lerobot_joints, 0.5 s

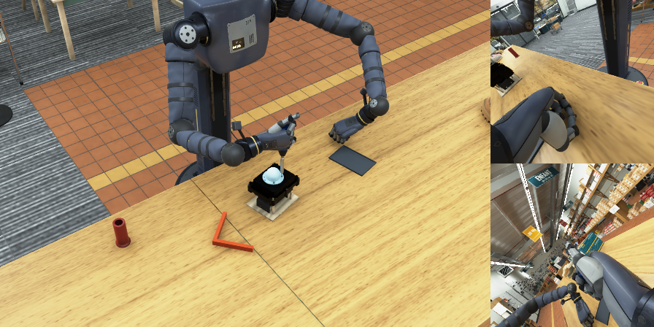R joints 32 24 -7 82 119 -72 18, 556 -135 323, -41 91 11, 91 39 13, 0, tips 68 94 79, 22 37 75, 5 29 65, -11 28 64, -28 40 74. L joints 67 41 -96 71 122 -75 -94, 458 214 -6, -20 5 -98, 43 90 -4, 0, tips 18 -40 105, 19 -54 107, 7 -44 66, -10 -42 59, -22 -41 53. Torso joints 681. Base. Camera 1607 -1094 1415, -60 44 -67, 60 80 -1
{"right_j1.pos": 31.9, "right_j2.pos": 24.0, "right_j3.pos": -6.6, "right_j4.pos": 82.2, "right_j5.pos": 118.7, "right_j6.pos": -71.8, "right_j7.pos": 18.2, "right_grip.pos": 0, "right_thumb_x.pos": 67.8, "right_thumb_y.pos": 93.9, "right_thumb_z.pos": 79.2, "right_index_x.pos": 21.7, "right_index_y.pos": 37.0, "right_index_z.pos": 75.0, "right_middle_x.pos": 5.5, "right_middle_y.pos": 29.4, "right_middle_z.pos": 65.4, "right_ring_x.pos": -11.2, "right_ring_y.pos": 28.1, "right_ring_z.pos": 64.4, "right_little_x.pos": -27.9, "right_little_y.pos": 40.2, "right_little_z.pos": 74.2, "left_j1.pos": 66.9, "left_j2.pos": 40.8, "left_j3.pos": -96.2, "left_j4.pos": 70.6, "left_j5.pos": 121.6, "left_j6.pos": -75.0, "left_j7.pos": -94.3, "left_grip.pos": 0, "left_thumb_x.pos": 18.1, "left_thumb_y.pos": -40.1, "left_thumb_z.pos": 104.8, "left_index_x.pos": 19.0, "left_index_y.pos": -53.9, "left_index_z.pos": 106.9, "left_middle_x.pos": 6.6, "left_middle_y.pos": -44.4, "left_middle_z.pos": 66.0, "left_ring_x.pos": -10.0, "left_ring_y.pos": -41.5, "left_ring_z.pos": 58.8, "left_little_x.pos": -21.5, "left_little_y.pos": -40.6, "left_little_z.pos": 53.3, "t1.pos": 681.2, "forward.pos": 0.0, "left.pos": 0.0, "turn_left.pos": 0.0}

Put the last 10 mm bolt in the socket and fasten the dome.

{"right_j1.pos": 32.0, "right_j2.pos": 24.1, "right_j3.pos": -6.7, "right_j4.pos": 82.4, "right_j5.pos": 118.6, "right_j6.pos": -71.8, "right_j7.pos": 18.3, "right_grip.pos": 0, "right_thumb_x.pos": 63.8, "right_thumb_y.pos": 96.0, "right_thumb_z.pos": 79.7, "right_index_x.pos": 22.2, "right_index_y.pos": 37.5, "right_index_z.pos": 70.5, "right_middle_x.pos": 5.4, "right_middle_y.pos": 31.0, "right_middle_z.pos": 60.3, "right_ring_x.pos": -10.8, "right_ring_y.pos": 29.9, "right_ring_z.pos": 60.3, "right_little_x.pos": -28.1, "right_little_y.pos": 40.3, "right_little_z.pos": 71.4, "left_j1.pos": 68.4, "left_j2.pos": 42.6, "left_j3.pos": -95.4, "left_j4.pos": 73.9, "left_j5.pos": 121.4, "left_j6.pos": -75.9, "left_j7.pos": -92.0, "left_grip.pos": 0, "left_thumb_x.pos": 18.1, "left_thumb_y.pos": -41.6, "left_thumb_z.pos": 104.8, "left_index_x.pos": 19.0, "left_index_y.pos": -51.8, "left_index_z.pos": 106.9, "left_middle_x.pos": 6.6, "left_middle_y.pos": -44.6, "left_middle_z.pos": 66.1, "left_ring_x.pos": -10.4, "left_ring_y.pos": -41.0, "left_ring_z.pos": 59.3, "left_little_x.pos": -21.3, "left_little_y.pos": -40.6, "left_little_z.pos": 53.3, "t1.pos": 681.2, "forward.pos": 0.0, "left.pos": 0.0, "turn_left.pos": 0.0}
